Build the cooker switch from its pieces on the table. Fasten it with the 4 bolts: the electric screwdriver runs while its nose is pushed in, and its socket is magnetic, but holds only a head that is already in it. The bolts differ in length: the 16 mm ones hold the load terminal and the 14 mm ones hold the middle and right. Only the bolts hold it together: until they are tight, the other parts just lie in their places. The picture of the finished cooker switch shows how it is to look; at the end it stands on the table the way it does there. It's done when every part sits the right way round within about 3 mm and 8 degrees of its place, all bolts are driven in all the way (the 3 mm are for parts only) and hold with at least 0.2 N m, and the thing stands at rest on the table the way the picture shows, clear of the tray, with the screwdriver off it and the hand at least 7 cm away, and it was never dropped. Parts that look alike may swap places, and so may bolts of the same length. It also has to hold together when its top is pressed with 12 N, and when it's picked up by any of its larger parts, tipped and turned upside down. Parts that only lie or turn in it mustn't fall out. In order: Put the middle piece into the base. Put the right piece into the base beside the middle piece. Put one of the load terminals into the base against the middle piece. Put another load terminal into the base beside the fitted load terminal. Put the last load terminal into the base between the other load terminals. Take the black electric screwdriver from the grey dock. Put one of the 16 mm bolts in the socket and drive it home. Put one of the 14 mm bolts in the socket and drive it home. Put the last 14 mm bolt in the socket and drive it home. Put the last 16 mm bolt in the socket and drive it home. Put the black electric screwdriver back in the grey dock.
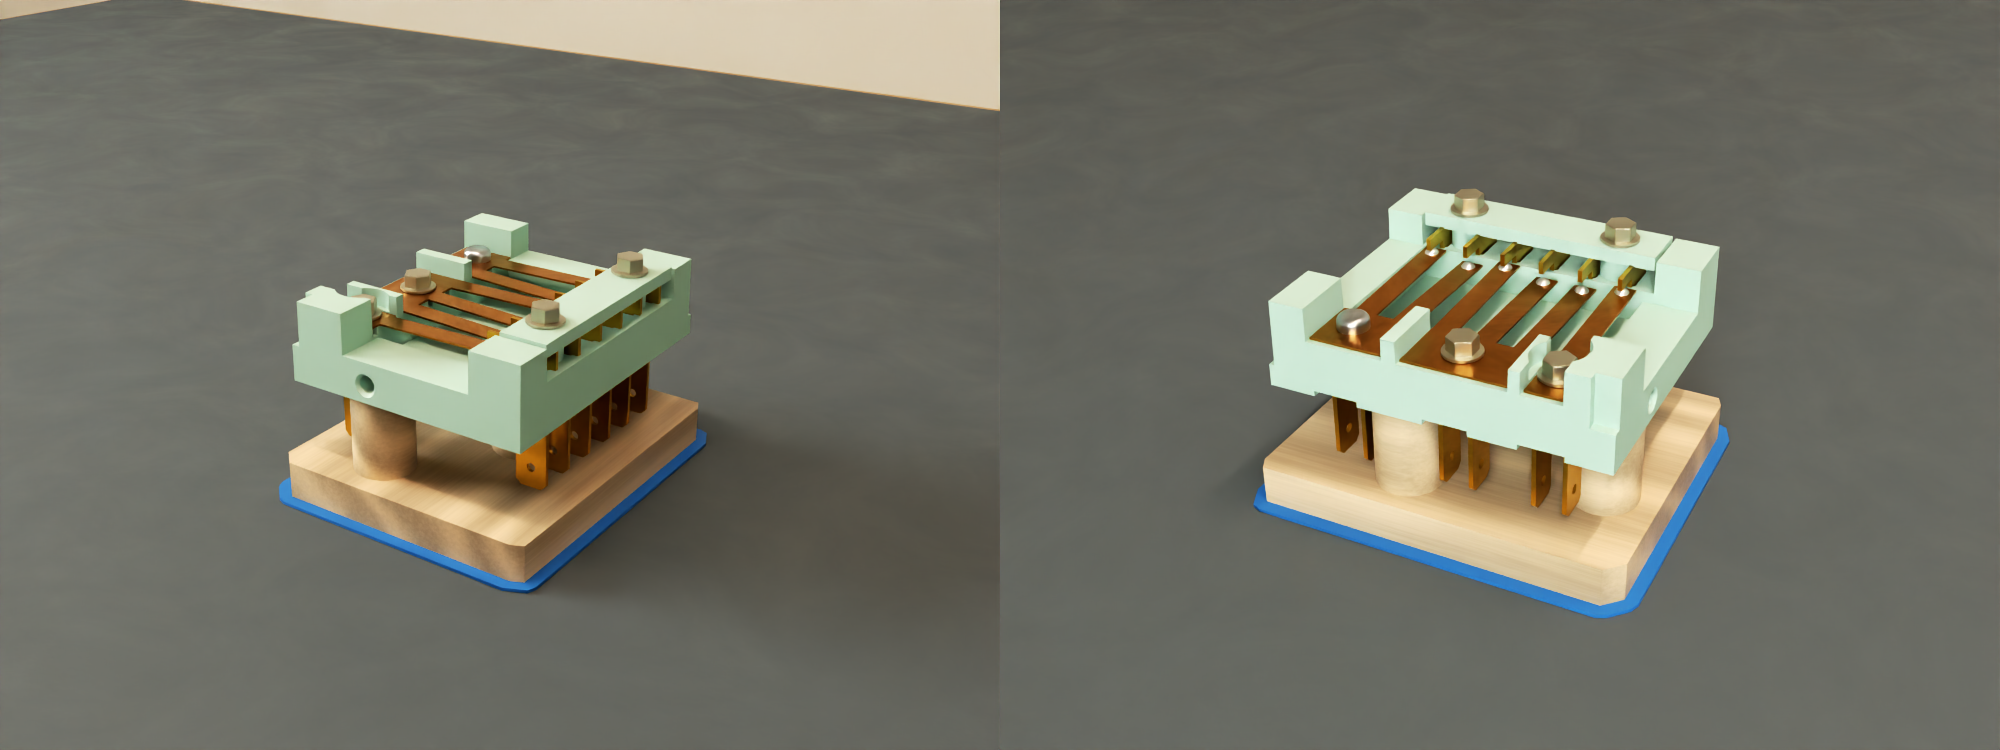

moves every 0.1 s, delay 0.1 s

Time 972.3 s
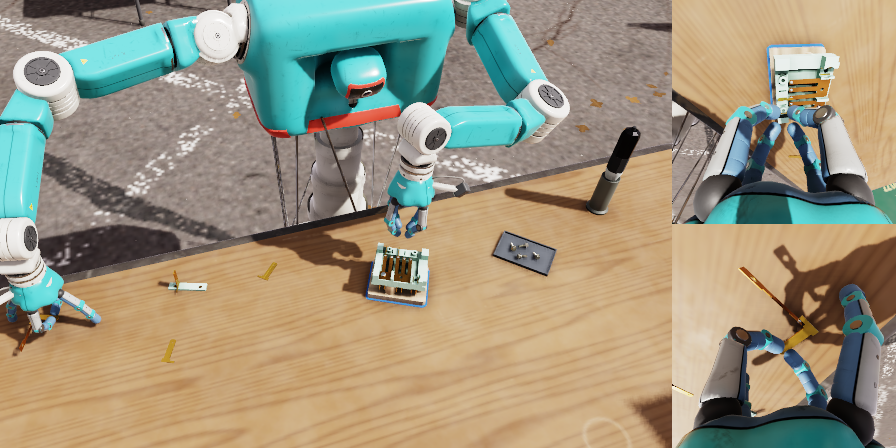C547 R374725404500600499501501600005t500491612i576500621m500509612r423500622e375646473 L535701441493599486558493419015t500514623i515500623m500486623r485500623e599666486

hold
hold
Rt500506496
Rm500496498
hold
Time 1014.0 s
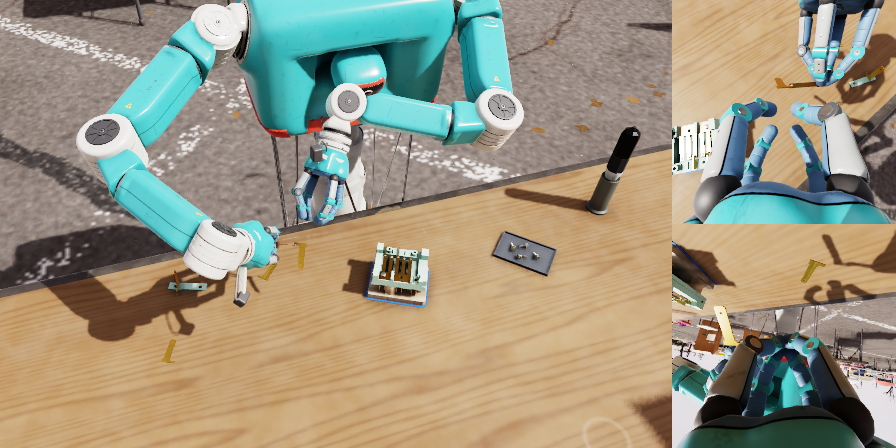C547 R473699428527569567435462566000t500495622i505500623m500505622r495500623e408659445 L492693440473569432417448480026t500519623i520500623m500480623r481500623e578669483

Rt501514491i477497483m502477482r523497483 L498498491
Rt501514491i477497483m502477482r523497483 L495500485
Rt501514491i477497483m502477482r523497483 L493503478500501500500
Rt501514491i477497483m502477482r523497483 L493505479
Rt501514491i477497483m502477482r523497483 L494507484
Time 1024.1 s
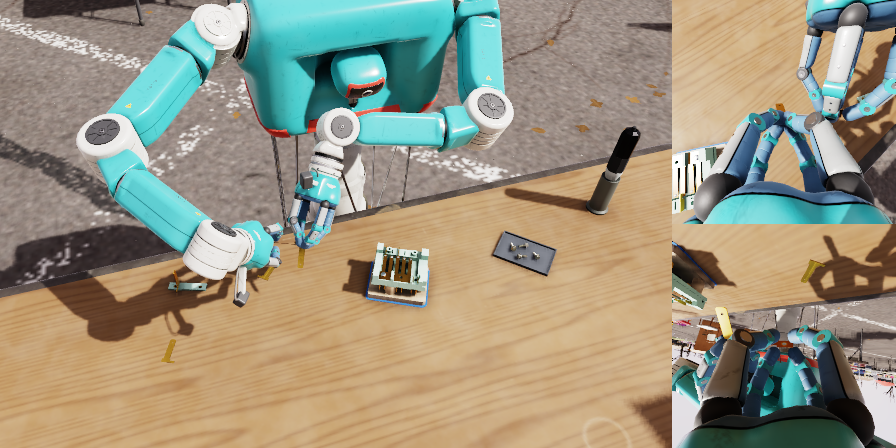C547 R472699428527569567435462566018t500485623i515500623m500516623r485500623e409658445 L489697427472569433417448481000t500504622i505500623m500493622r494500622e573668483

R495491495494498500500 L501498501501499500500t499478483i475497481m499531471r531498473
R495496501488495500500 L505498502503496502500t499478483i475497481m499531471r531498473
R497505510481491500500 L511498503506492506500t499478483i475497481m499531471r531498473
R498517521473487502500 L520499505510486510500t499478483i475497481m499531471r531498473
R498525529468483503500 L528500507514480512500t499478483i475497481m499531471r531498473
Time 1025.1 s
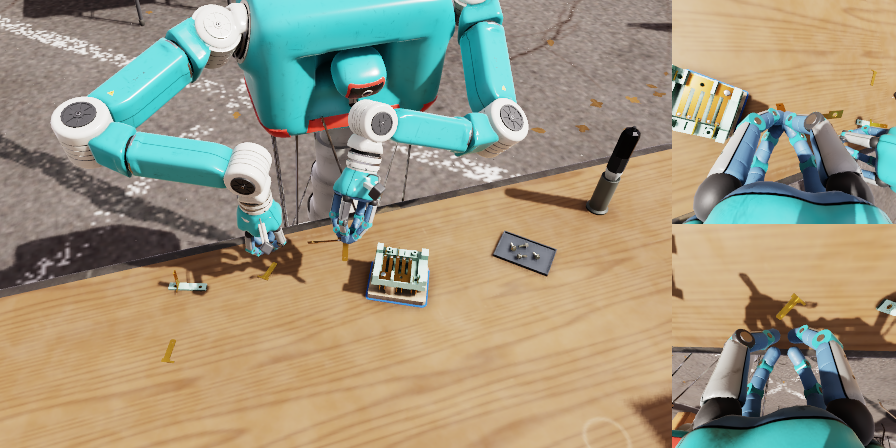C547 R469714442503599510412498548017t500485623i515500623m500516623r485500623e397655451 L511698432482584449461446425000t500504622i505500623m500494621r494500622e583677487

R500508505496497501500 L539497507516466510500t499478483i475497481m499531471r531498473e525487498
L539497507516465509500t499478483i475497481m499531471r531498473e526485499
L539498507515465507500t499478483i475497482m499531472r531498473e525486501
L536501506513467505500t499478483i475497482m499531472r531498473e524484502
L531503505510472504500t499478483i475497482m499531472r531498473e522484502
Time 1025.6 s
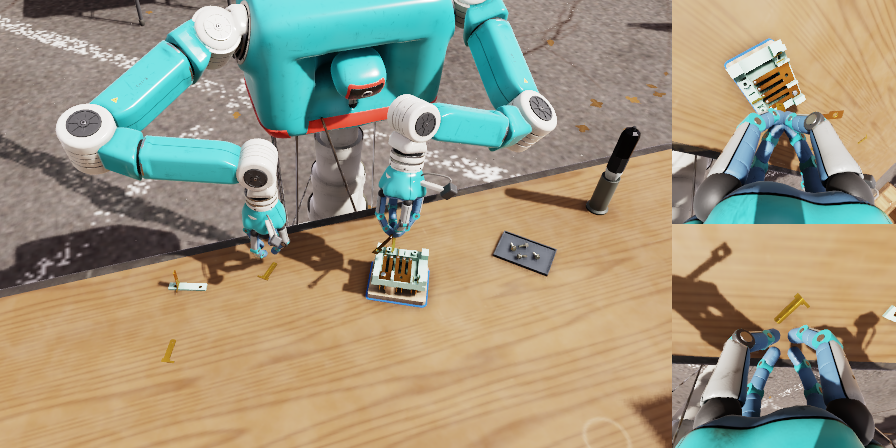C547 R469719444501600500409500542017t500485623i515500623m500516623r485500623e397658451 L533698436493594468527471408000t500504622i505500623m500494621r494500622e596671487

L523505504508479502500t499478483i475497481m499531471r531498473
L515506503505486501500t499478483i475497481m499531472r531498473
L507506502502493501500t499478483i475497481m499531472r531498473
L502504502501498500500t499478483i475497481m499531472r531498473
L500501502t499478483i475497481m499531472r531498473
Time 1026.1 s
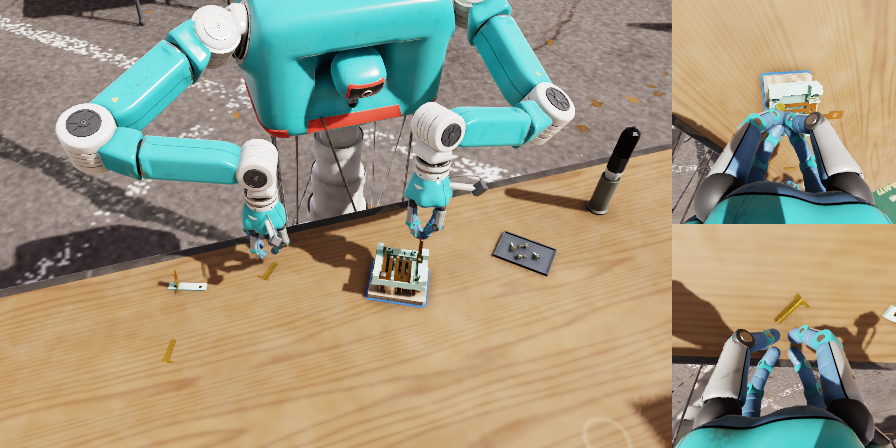C547 R469719444501600500409500542017t500485623i515500623m500516623r485500623e397658451 L544701438498598478558484420000t500504622i505500623m500494621r494500622e603669489

Lt499478483i475497481m499531472r531498473
Lt499478483i475497481m499531472r531498473
Lt499478483i475497481m499531472r531498473
Lt499478483i475497481m499531472r531498473
Lt499478483i475497481m499531472r531498473
Lt499478483i475497481m499531472r531498473
Lt499478483i475497481m499531472r531498473
Lt499478483i475497481m499531472r531498473
Lt499478483i475497481m499531472r531498473
Li475497481m499531471r531498473
Li475497481m499531471r531498473
Li475497481m499531471r531498473
Li475497481m499531471r531498473
Li475497481m499531471r531498473
Li475497481m499531471r531498473
Li475497481m499531471r531498473
Li475497481m499531471r531498473
Li475497481m499531471r531498473
Li475497481m499531471r531498473
Li475497481m499531471r531498473
Li475497481m499531471r531498473
Li475497481m499531471r531498473
Li475497481m499531471r531498473
Li475497481m499531471r531498473
Li475497481m499531471r531498473
Li476497481m499531471r531498473
Li476497481m499531471r531498473
Li476497481m499531471r531498473
L500499501i476497481m499531471r531498473
L499503500502499499500i476497481m499531471r531498473e498496497
L498506500505497498500t499478482i476497481m499531471r531498473
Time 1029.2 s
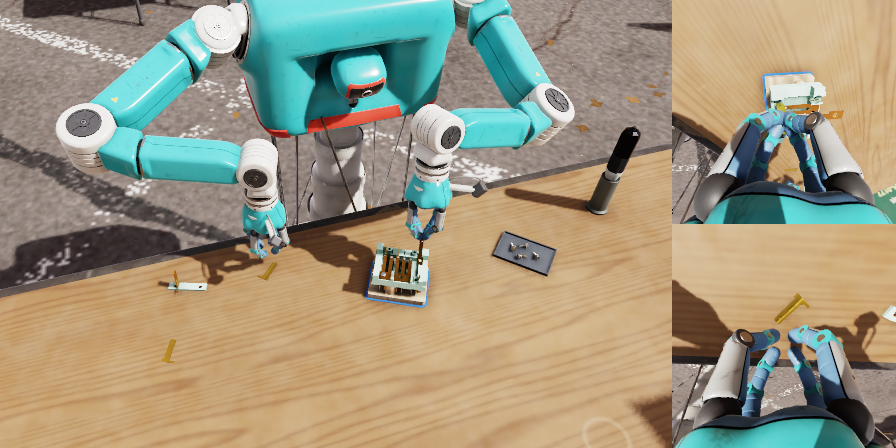C547 R469719444501600500409500542017t500485623i515500623m500516623r485500623e397658451 L544702438498598479558484420000t500504622i505500623m500494621r494500622e603669489

L498503500i476497482m499531472r531498474e496492496
L498500501i476497482m499531472r531498474
L498499501i476497482m499531472r531498474
L498500501i476497482m499531472r531498474
L498499501i476497482m499531471r531498473
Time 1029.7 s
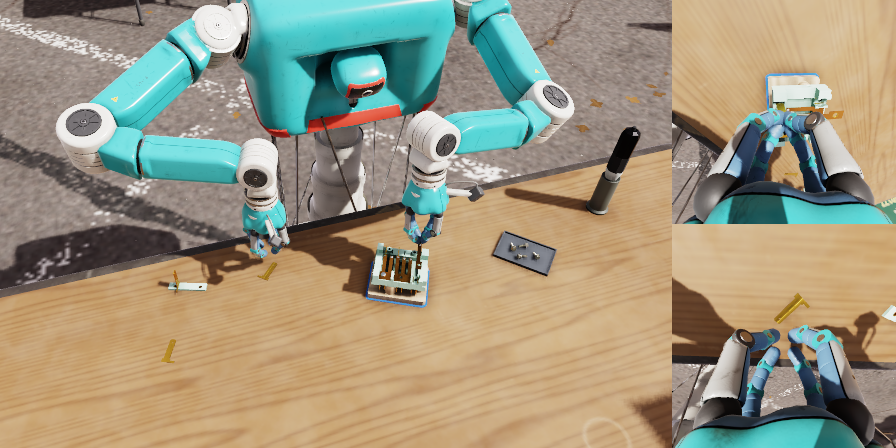C547 R469719444501600500409500542017t500485623i515500623m500516623r485500623e397658451 L543705438500599483560486421000t500504622i505500623m500494621r494500622e602667487

L499499501i476497482m499531471r531498473
L499500501i476497482m499531472r531498474
Li476497482m499531472r531498474
L499499501i476497482m499530472r531498474
L499499501i476497482m499530471r531498473
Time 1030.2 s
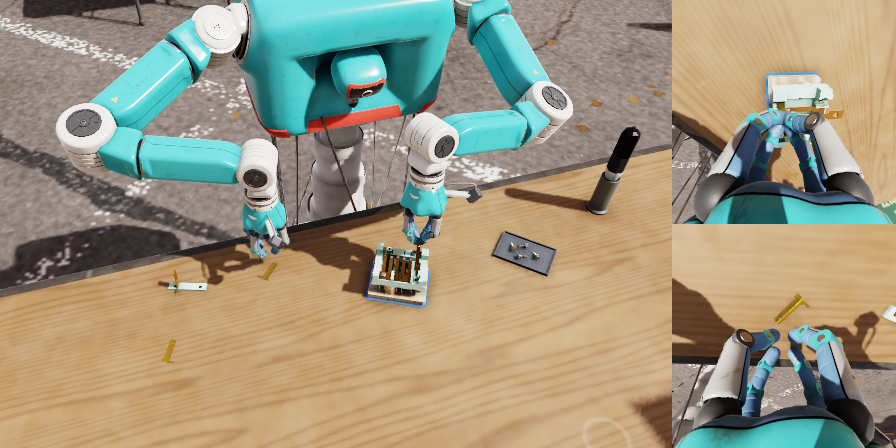C547 R469719444501600500409500542017t500485623i515500623m500516623r485500623e397658451 L543705438500599483560486421000t500504622i505500623m500494621r494500622e601667487

L500500501i476497482m499530471r531498473
L501500500i476497482m499530472r531498473
Li476497482m499530472r531498473
Li476497482m499530472r531498473
Li476497482m499530472r531498473
Li476497482m499530472r531498473
Li476497482m499530472r531498473
Li476497482m499530472r531498473
Li476497482m499530472r531498473
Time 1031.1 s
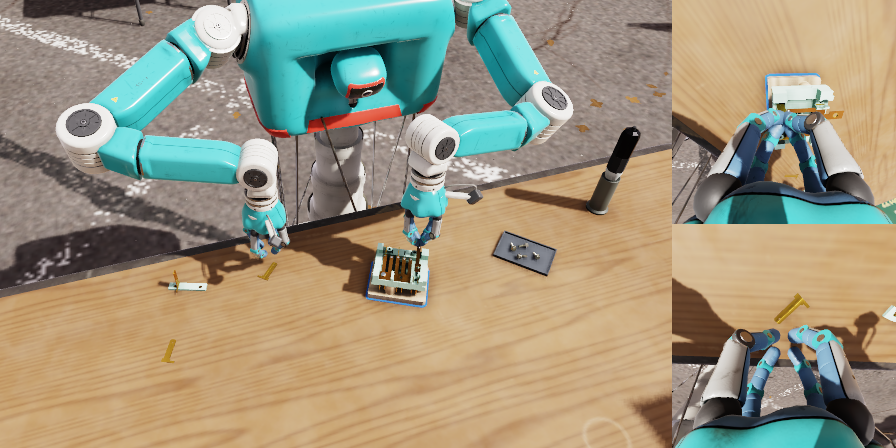C547 R469719444501600500409500542017t500485623i515500623m500516623r485500623e397658451 L543706438500599483560486421000t500504622i505500623m500494621r494500622e602668487

Li476497482m499530472r531498473
Li476497482m499530472r531498473
Li476497482m499530472r531498473
Li476497482m499530472r531498473
Li476497482m499530472r531498473
Li476497482m499530472r531498473
Li476497482m499530472r531498473
Lt500477482i476497482m499530472r531498473
Li476497482m499530472r531498473
Li476497482m499530472r531498473
Li476497482m499530472r531498473
Li476497483m499530472r531498473
Li476497483m499530472r531498473
Li476497482m499530472r531498473
Li476497482m499530472r531498473
Li476497482m499530472r531498473
Li476497482m499530472r531498473
Li476497482m499530472r531498473
Li476497482m499530472r531498473
Li476497482m499530472r531498473
Li476497482m499530472r531498473
Li476497482r531498473
L500500501500501500500i476497482r531498473
L500501501i476497482r531498473
L500503500501501500500i476497482r531498473
L500504500502501499500i476497482r531498473
L499505501502501498500i476497482r531498473
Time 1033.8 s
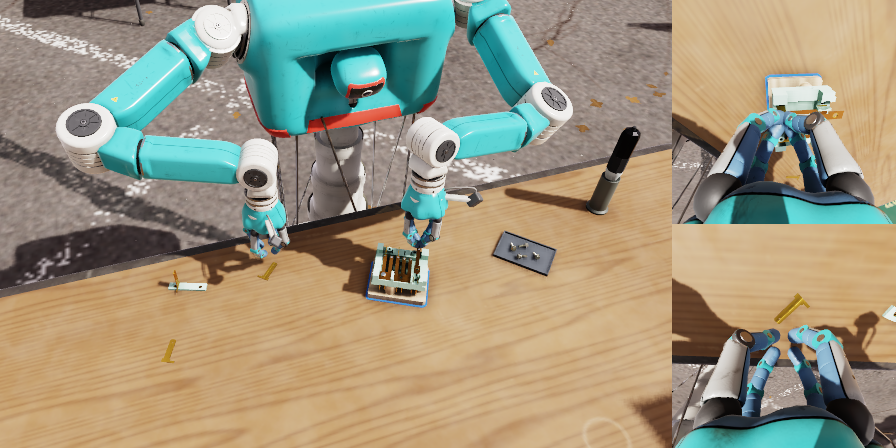C547 R469719444501600500409500542017t500485623i515500623m500516623r485500623e397658451 L543707438500599484559487420000t500504622i505500623m500494621r494500622e602668487

L499505500502501498500i476497482r531498473
L499505500502500498500t500477481i476497482r531498473
L499504500i476497482r531498473
L500503501501500499500i476497482r531498473
L500503501i476497482r531498473
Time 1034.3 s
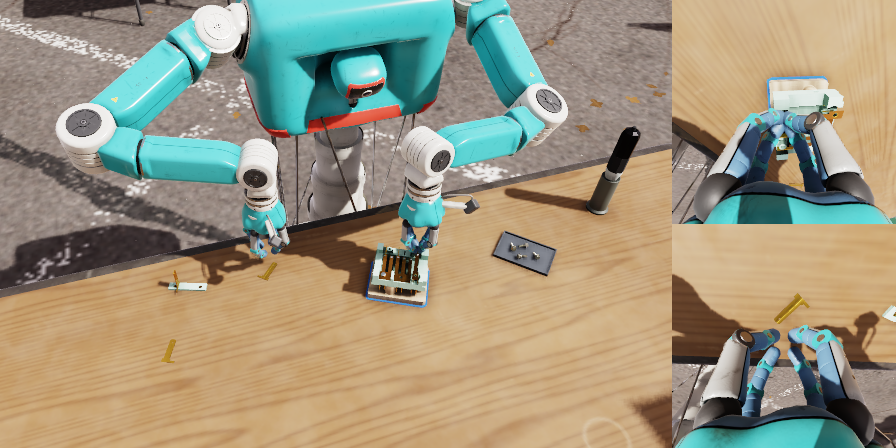C547 R469719444501600500409500542017t500485623i515500623m500516623r485500623e397658451 L543711438503599488558488420000t500504622i505500623m500494621r494500622e599669487

L499501501501499500500i476497482r531498473
L499499501501497500500i476497482r531498473
L499498501500497500500i476497482r531498473
L499498501500498500500i476497482r531498473
L500498501500498500500i476497482r531498473
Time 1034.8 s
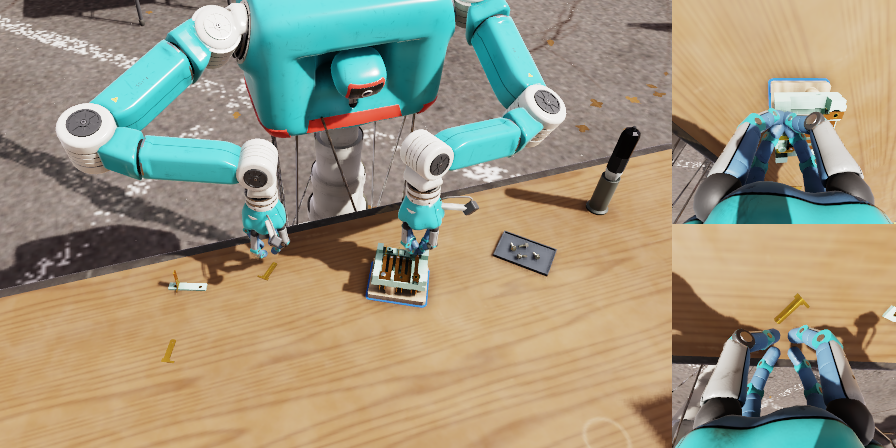C547 R469719444501600500409500542017t500485623i515500623m500516623r485500623e397658451 L543712438504599489561489421000t500504622i505500623m500494621r494500622e598669487

Li476497482r531498473
Li476497482m500530473r531498473
Li476497482r531498473
Li476497482r531498473
Li476497482r531498473
Li476497482r531498473
L500498501500499500500i476497482r531498473
Li476497482r531498473
Li476497482r531498473
Li476497482r531498473
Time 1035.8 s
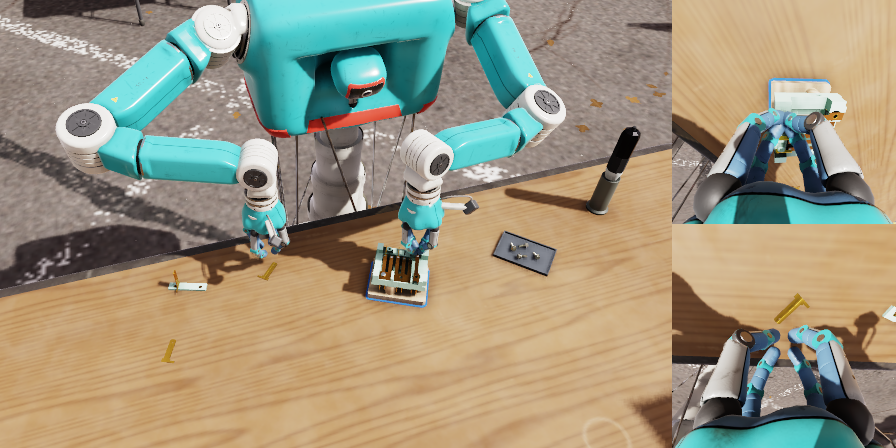C547 R469719444501600500409500542017t500485623i515500623m500516623r485500623e397658451 L543712438504599489562489423000t500504622i505500623m500494621r494500622e598669487

Li476497482r531498473
Li476497482r531498473
Li476497482r531498473
Li476497482r531498473
Li476497482r531498473
Li476497483r531498473
Li476497483r531498473
Li476497483r531498473
Li476497482r531498473
Li476497482r531498473
Li476497482r531498473
Li476497482r531498473
Li476497482r531498473
Li476497482r531498473
Li476497482r531498473
Li476497482r531498473
Li476497482r531498473
Li476497482r531498473
Li476497482r531498473
Li476497482r531498473
Li476497482r531498473
Li476497483r531498473
Li476497483r531498473
Li476497483r531498473
Li476497483r531498473
Li476497483r531498473
Li476497483r531498473
Li476497483r531498473
Li476497483r531498473
Li476497483r531498473
Li476497483r531498473
Li476497482r531498473
Li476497482r531498473
Li476497482r531498473
Li476497482m500529474r531498473
Li476497482r531498473
Li476497482r531498473
Li476497483r531498473
Li476497483r531498473
Li476497482r531498473
Li476497482r531498473
Li476497482r531498473
Li476497482r531498473
Li476497482r531498473
Li476497482r531498473
Li476497482r531498473
Li476497482r531498473
Li476497482r531498473
Li476497482r531498473
Li476497482r531498473
Li476497482r531498473
Li476497482r531498473
Li476497482r531498473
Li476497482r531498473
Li476497482r531498472
Li476497482r531498472
Li476497482r531498472
Lt500476480i476497482r531498473
Li476497482r531498473
Li476497482r531498472
Li476497482r531498472
Li476497482r531498472
Li476497482r531498473
Li476497482r531498473
Li476497482r531498472
Li476497482r531498472
Li476497482r531498472
Li476497482r531498472
Li476497482r531498472
Li476497482r531498472
Li476497482r531498472
Li476497482r531498472
Li476497482r531498472
Li476497482r531498472
Li476497482r531498472
Li476497482m501529475r531498473
Li476497482r531498473
Li476497482m501529475r531498473
Li476497482m501529475r531498473
Li476497482m501529475r531498473
Li476497482m501529475r531498473
Li476497482m501529475r531498473
Li476497482m501529475r531498473
Rt500498500i502500501m500501500r498500501 Li476497482m501529475r531498473
Rt500487504i512500504m500512504r482500505 Li476497482m501529475r531498473
Rt500470505i543500504m500533505r451500503 Li476497482m501529475r531498473
Rt500454502i570500491m500549502r434500493 Li476497482m501529475r531498473
Rt500456496i568500482m500546496r438500483 Li476497482m501529475r531498473
Rt500471495m500531494r464500485 Li476497482m501529475r531498473
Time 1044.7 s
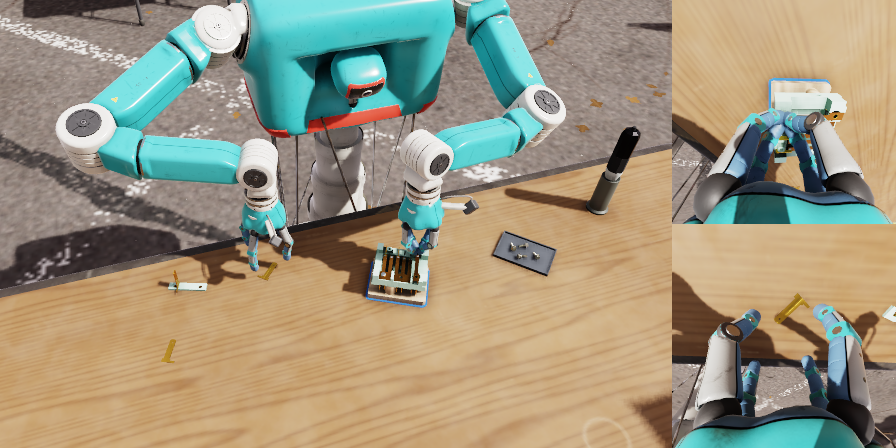C547 R469719444501600500409500542088t500449629i563500627m500551629r435500626e397658451 L543712438504599489562489423000t500504622i505500623m500494621r494500622e598669487

Rt500485495r484500490 Li476497482m501529475r531498473
Ri508500493r490500492 Li476497482m501529475r531498473
Rt500497499r492500494 Li476497482m501529475r531498473
Rt500499500 Li476497482m501529475r531498473
Li476497482m501529475r531498473
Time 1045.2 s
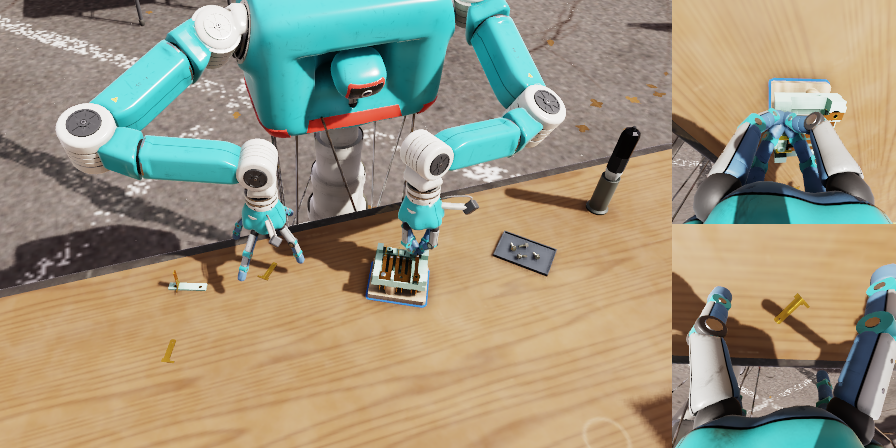C547 R469719444501600500409500542126t500427623i595500609m500572623r406500611e397658451 L543712438504599489562489423000t500504622i505500623m500494621r494500622e598669487

Rt500501500 Li476497482m501529475r531498473
Ri500500501 Li476497482m501529475r531498473
Li476497482m501529475r531498473
Ri500500501 Li476497482m501529475r531498473
Rt500509500m500492500 Lt500487491i487498492m501516489r518498488
Rt500513500m500488500 Lt500499500i499500500m500501500r501500500
R500498500t500512500m500489500 Lt500501500i501500500m500499500r499500500
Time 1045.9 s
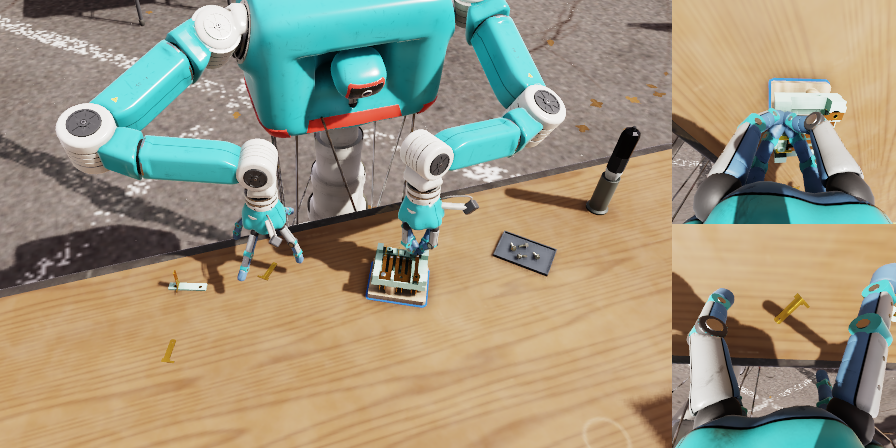C547 R469719444501600500409500542123t500432623i595500609m500568624r403500608e397658451 L543712438504599489562489423000t500505622i505500623m500494621r493500622e598669487

Rt500509500m500490499 Lt500502500i503500500m500498500r498500500
Rt500506500m500489499 Lt500503499i504500500m500497499r497500499
Rt500505500m500489500 Lt500506500i509500500m500494500r495500500
Rt500505500m500488500 Lt500508500i510500500m500492500r494500500
Rt500506500m500488498 Li511500500m500493501r493500500
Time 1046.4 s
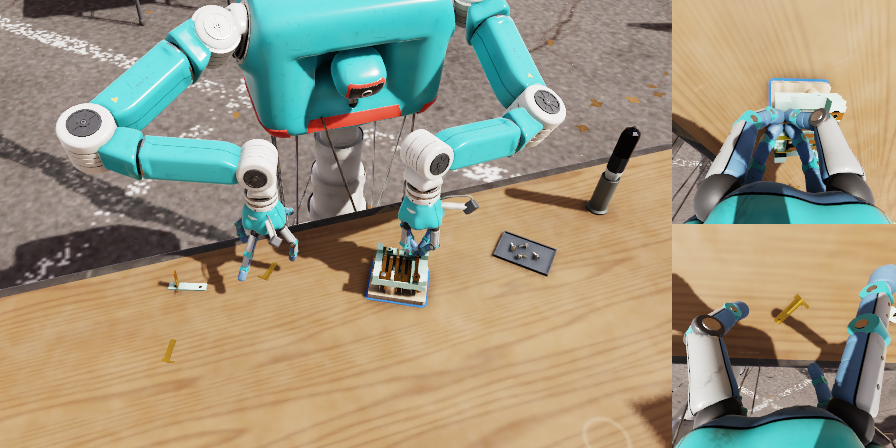C547 R469719444501600500409500542093t500445623i595500610m500551623r403500608e397658451 L543712438504599489562489423009t500510622i509500622m500488622r488500622e598669487

Rt500507500m500488495 Lt500503500i510500501m500498501r497500500
Rt500508500m500488491 Li507500502m500501501r500500501
Rt500508499m500487490
Rt500508497m500488492
Rt500509494m500489496 Li503500503
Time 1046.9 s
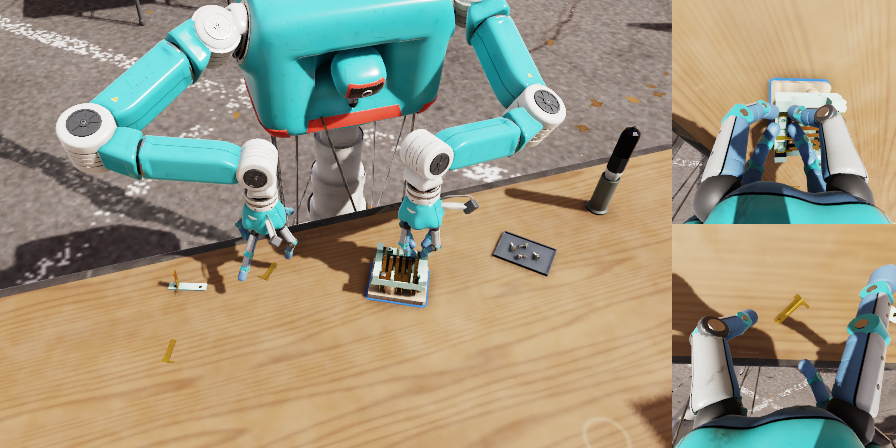C547 R469719444501600500409500542062t500456623i595500610m500532614r403500608e397658451 L543712438504599489563489423017t500515623i517500622m500485623r485500624e598669487

Rt500510491m500490498
Rt500512491m500489500 Li502500503
Rt500510494m500495500 L500500500
Rt500508497m500495500 Li502500502
Rt500506499m500497500
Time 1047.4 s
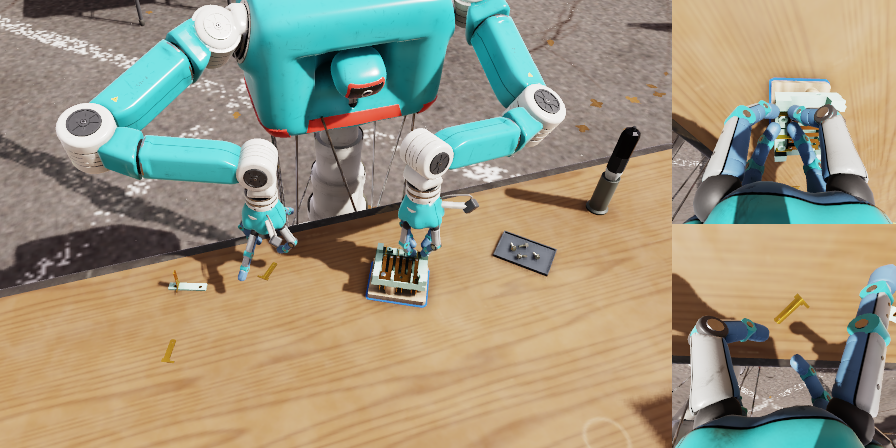C547 R469719444501600500409500542034t500472612i595500610m500519611r403500608e397658451 L543712438504599489562489423016t500515623i516500623m500485623r485500624e598669487

Rt500505500
Rt500505500 Li502500501
Rt500506500 Li501500501
hold
Rt500500499m500498499
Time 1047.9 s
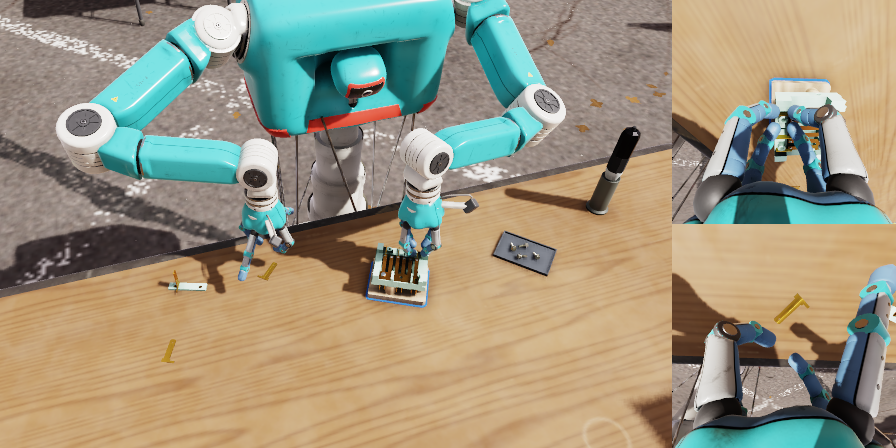C547 R469719444501600500409500542024t500480612i595500610m500517611r403500608e397658451 L543712438504599489563489423016t500515623i516500623m500485623r485500624e598669487

Rt500502498i501500499m500495497r501500501
Rt500504497i498500502m500492495r504500504
Ri495500504r506500505 Li500500501
Ri493500505m500496498r506500505
R500498500t500499502i504500497m500506503r497500497
R501498499m500507504 L499499500
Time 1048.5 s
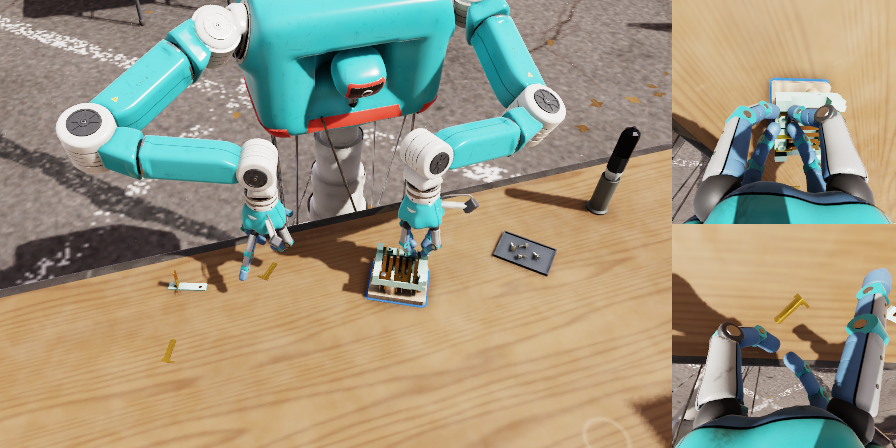C547 R469719444501600500409500542011t500485609i590500614m500509607r408500612e397658451 L543712438504599489563489423016t500515623i516500624m500485623r485500624e598669487

Rr495500496 L499495500
R501499500 L499489500
R501498501499499500500 L499481501i499500499
R501498501 L499477503e504485496
L499477504e505479495
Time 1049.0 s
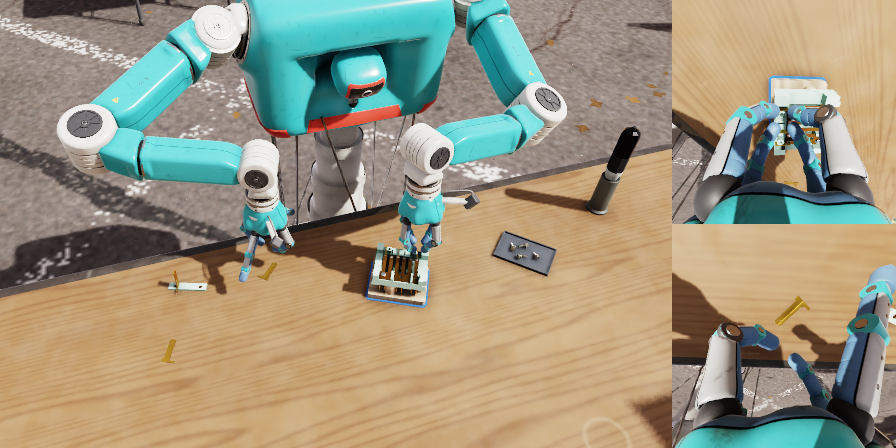C547 R470719444501600500409501542019t500484611i594500610m500516611r403500608e398658451 L543707438504599489563489423016t500515623i516500624m500485623r485500624e598667486

L499480503e505479496
R501498500 L499485502
L499492502e502490499
L500495501
hold
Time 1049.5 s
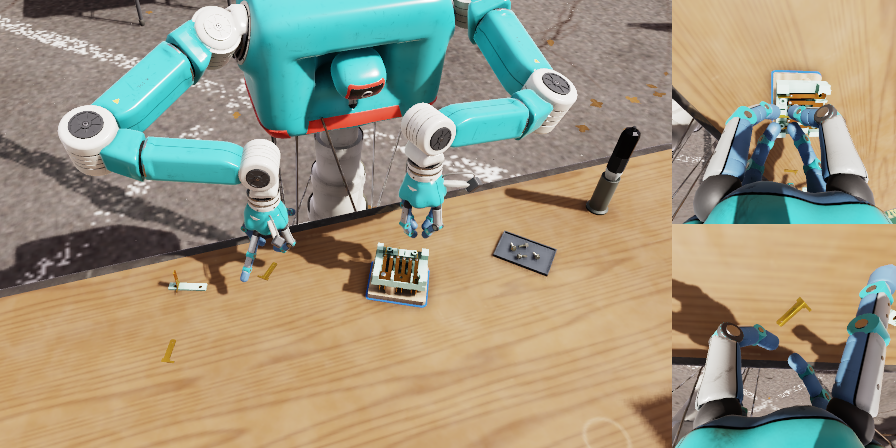C547 R470719443501600500409501541019t500484611i594500610m500516611r404500608e398658451 L542699439504599489562489423016t500515623i515500623m500485623r485500624e600658484

R501499501 L500499501
hold
R500498500
hold
hold
hold
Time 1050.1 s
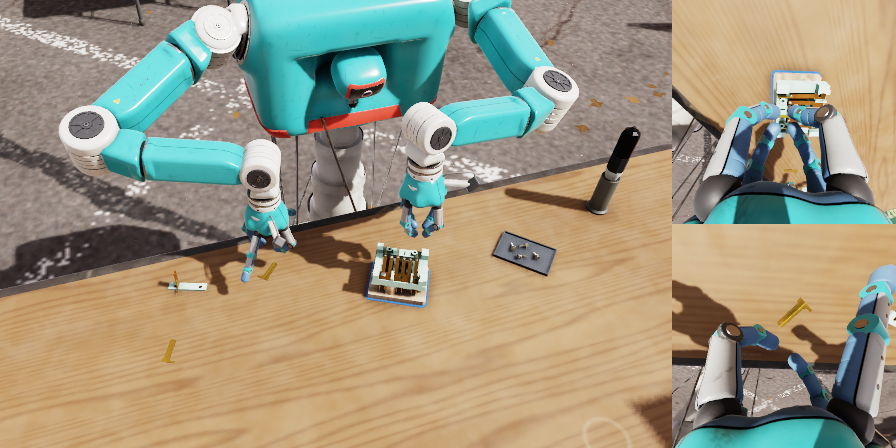C547 R470719443501600500409501541019t500484611i594500610m500516611r404500608e399659451 L542699439504599489562489423016t500515623i515500623m500485623r485500624e600657484

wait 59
R500500500
R500504499
R501509497
R501513496500501500500
R501515497
R501515498
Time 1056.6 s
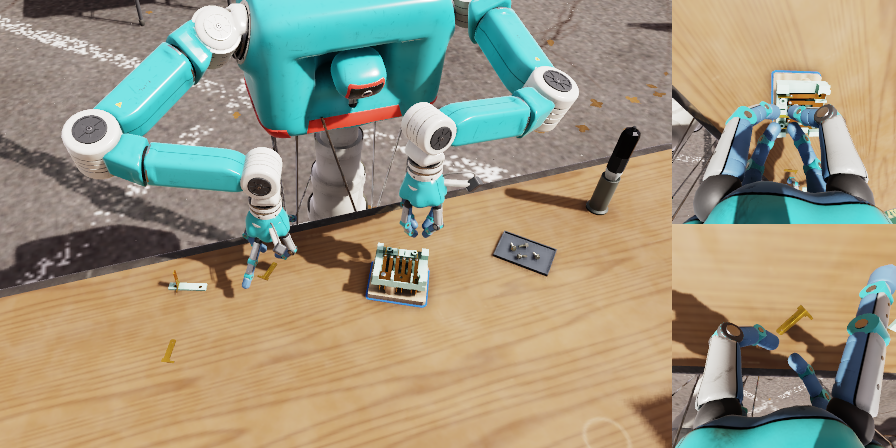C547 R471723442500600500409500542019t500484611i594500610m500516611r404500608e399661451 L543699439504599489562489423016t500515623i515500623m500485623r485500624e600657484

R501512500
R501507500
R500503500
hold
hold
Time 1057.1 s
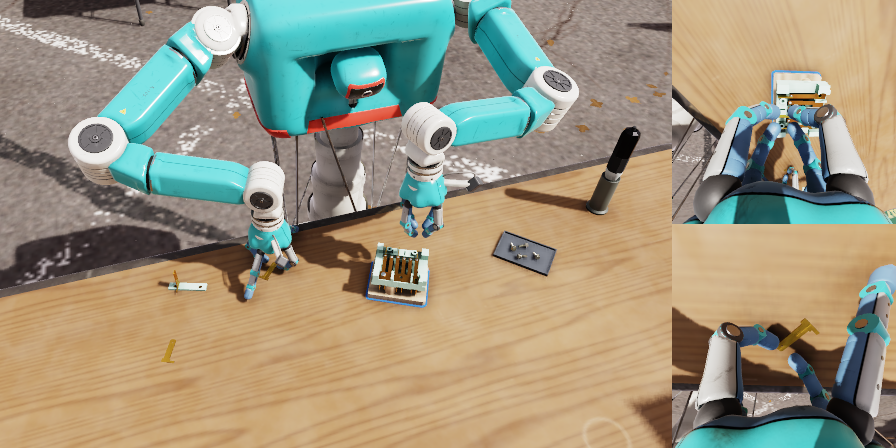C547 R471730441500600500409500542019t500484611i594500610m500516611r404500608e400664451 L543699439504599489562489423016t500515623i515500623m500485623r485500624e600657484

R500498501
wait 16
R500499501
R500501501
R499502501500499500500
R499502501
R499503500
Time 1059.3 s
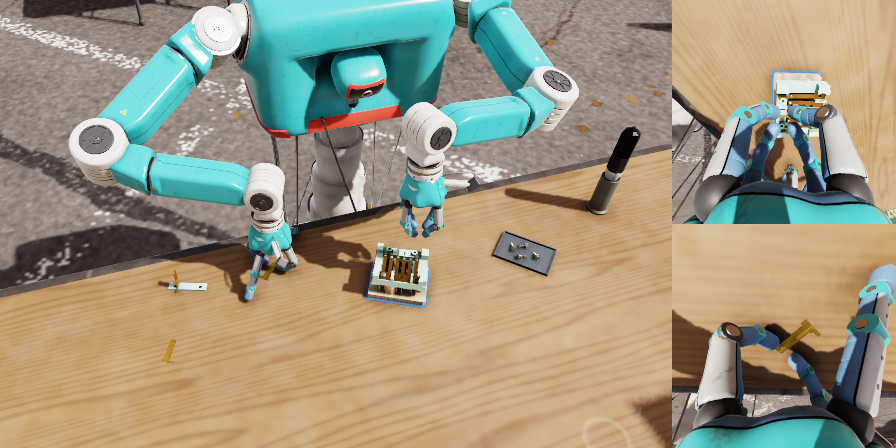C547 R471731441500600500409501542019t500484611i594500610m500516611r404500608e400665451 L543699439504599489562489423016t500515623i515500623m500485623r485500624e600657484

R500503500
R500499501
Rt500500501m500500501
hold
hold
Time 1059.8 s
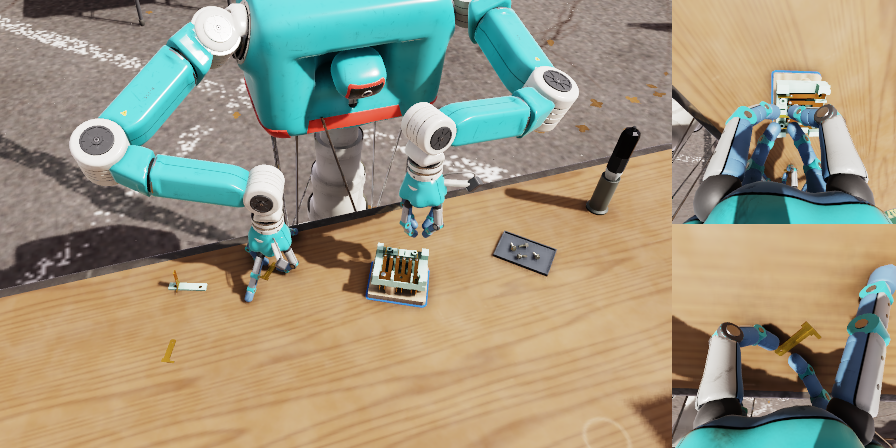C547 R471732441500600500409501541019t500484611i595500610m500516611r404500608e400666451 L543699439504599489562489423016t500515623i515500623m500485623r485500624e600657484

Rm500500501
hold
Rt500501501m500499501
Rt500504501m500495501
Rt500505500m500495500
Rt500505500m500495500
Rt500505500m500495500
Rt500505500m500495500
Rt500505500m500495500
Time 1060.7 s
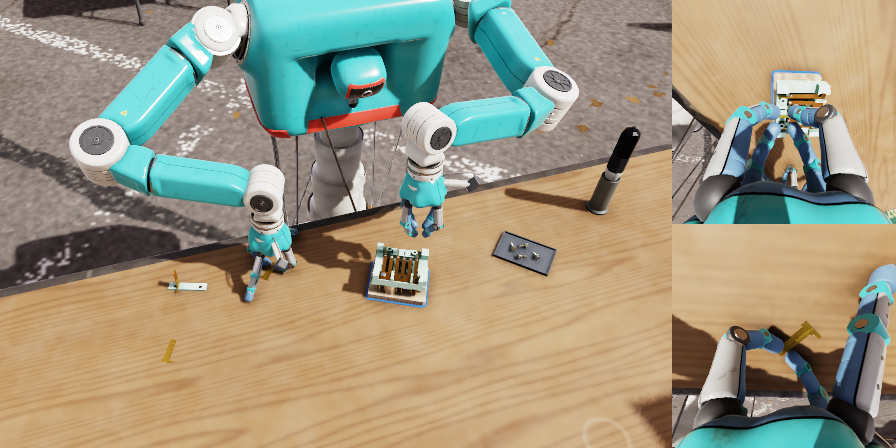C547 R471732441500600500409501541007t500491611i595500610m500511611r404500608e400665451 L543699439504599489562489423016t500515623i515500623m500485623r485500624e600657484

R499498500t500500499m500499500
R499497501t500502498i501500499m500496497r501500501
R500494501t500504496i498500502m500493494r504500504
R500490501i495500504r506500505
R500487500t500505497i493500505m500493495r506500505
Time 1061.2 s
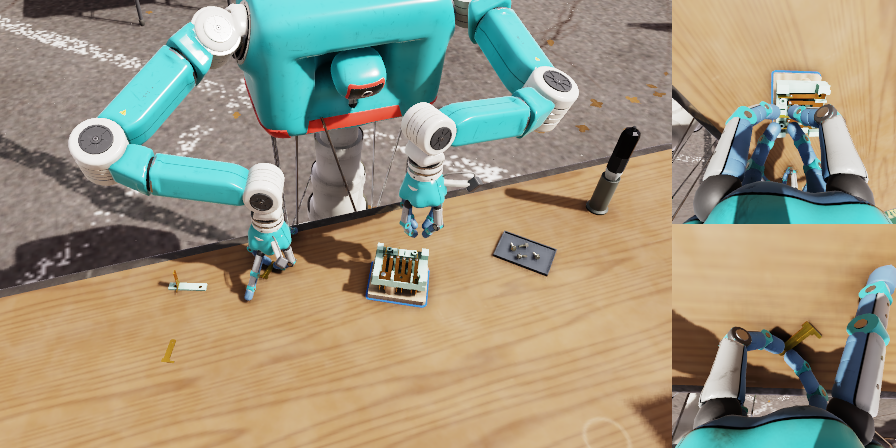C547 R471730441500600500409500541005t500491611i594500611m500510611r406500610e400665451 L542699439504599489562489423016t500515623i515500623m500485623r485500624e600657484

R500485501i494500505r505500504
R500488501i494500504r505500504
Rt500505496i494500504r505500504
R500497500
Ri496500503
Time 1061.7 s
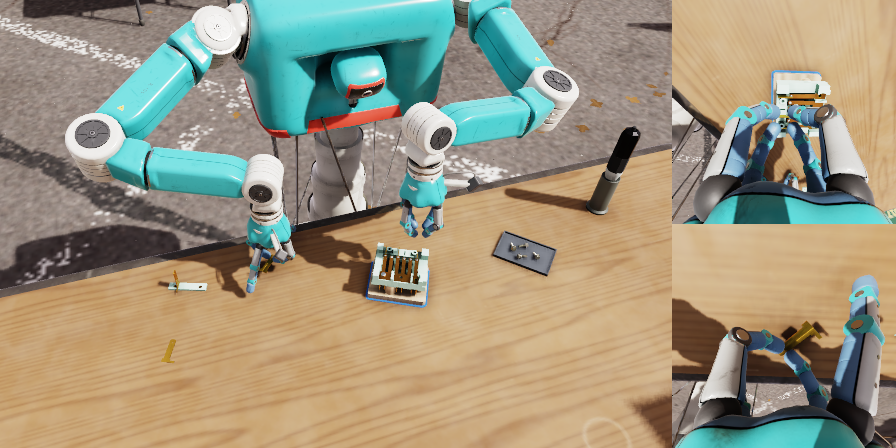C547 R471726441500600500409501541005t500491612i584500618m500510611r413500616e400662451 L542699439504599489562489423016t500515623i515500623m500485623r485500624e600657484

R500498501i497500502
Ri498500501r501500501
Ri501500499
Ri501500499
Ri499500500
hold
Ri497500502m500493496
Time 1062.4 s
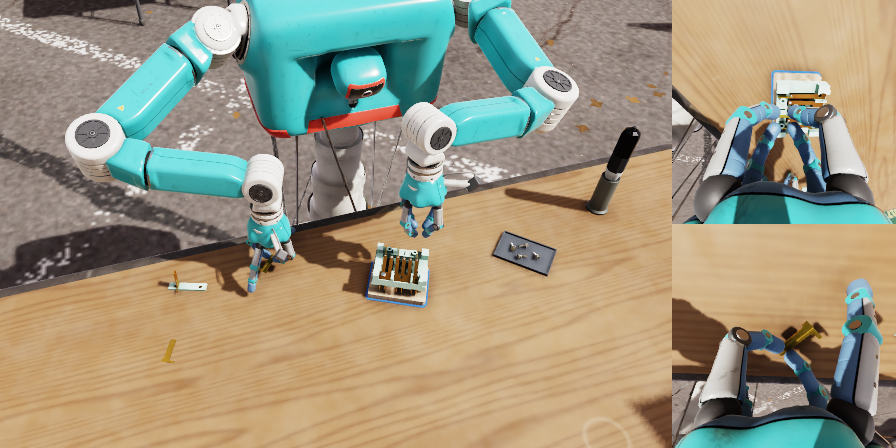C547 R471726441500600500409500541005t500491612i582500619m500510611r416500618e400662451 L543699439504599489562489423016t500515623i515500623m500485623r485500624e600657484

Ri496500502
hold
Ri499500500m500493495
Ri499500500
Ri499500500
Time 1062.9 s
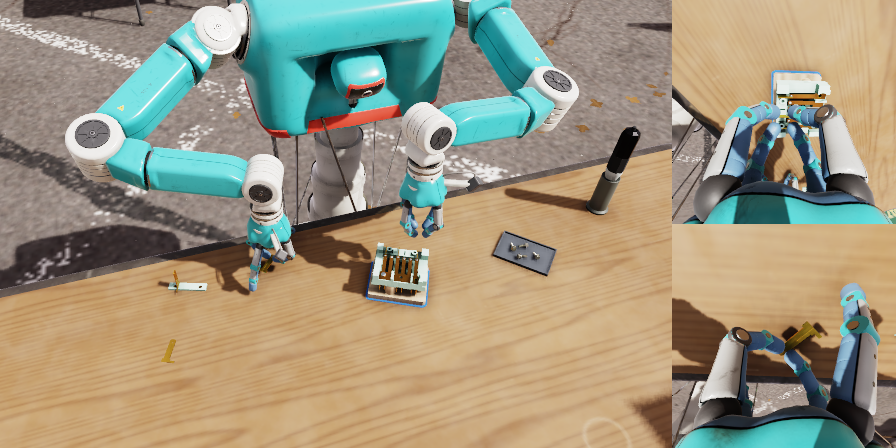C547 R471726441500600500409500541005t500492611i577500621m500510612r416500618e400662451 L542699439504599489562489423016t500515623i515500623m500485623r485500624e600657484

Ri498500501
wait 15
Rm500492495
hold
hold
hold
hold
hold
hold
Rm500492494
R501497501500498499500 L499497500500500502500t500509501i509500500m500491500r491500500
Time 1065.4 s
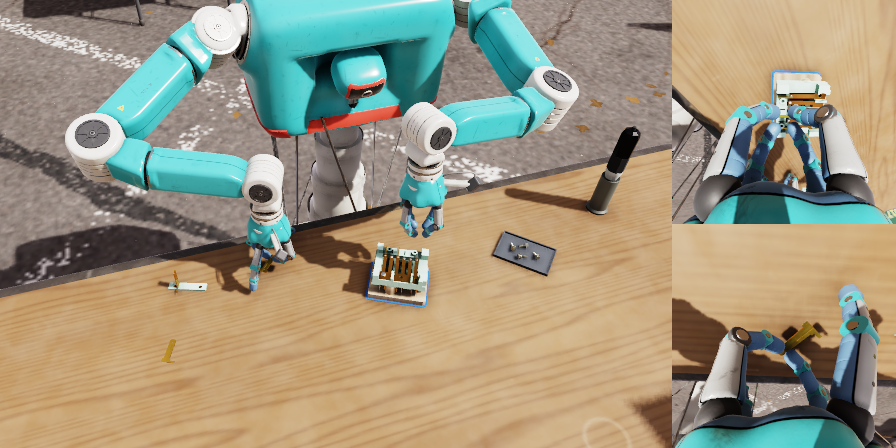C547 R471726441500600500409500541005t500491611i575500622m500510612r416500618e400662451 L542699439504599489562489423016t500515623i515500623m500485623r485500624e600657484

R503496501499494498500 L496493499501501506500t500510501i510500500m500490500r490500500
R507493500498488495500 L493486498503501513500t500508500
R511489499498480492500 L489479497505502520500
R515486499496474490500 L484473495506503527500
R518485498494469487500 L481469494507504532500
